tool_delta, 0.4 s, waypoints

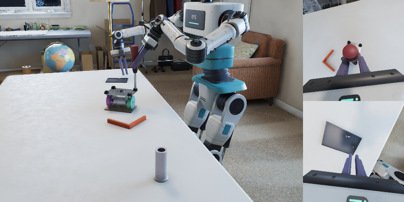R -180 510 1940, 19 97 -16, 95 -15 28, 13. L -93 344 1467, -57 82 -8, -14 0 99, 30. Base. Camera 572, 0 34 94, 100 0 0

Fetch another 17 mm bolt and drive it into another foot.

R528499519502509479503 L497500504500500500470 B500500500
